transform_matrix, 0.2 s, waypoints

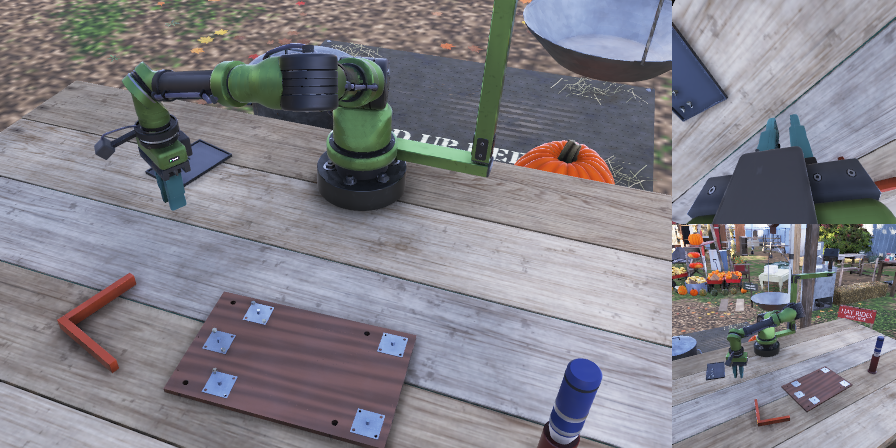R 223 -272 815, -2 1 -100, 53 85 0, 19. Camera 966 331 1502, -72 -29 -64, -36 93 -1
matrix: -0.851 0.525 -0.021 0.223 0.525 0.851 0.009 -0.272 0.023 -0.003 -1.000 0.815; gripper: 0.019

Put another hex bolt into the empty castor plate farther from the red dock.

matrix: -0.552 0.828 0.100 0.150 0.813 0.561 -0.157 -0.332 -0.186 -0.005 -0.982 0.814
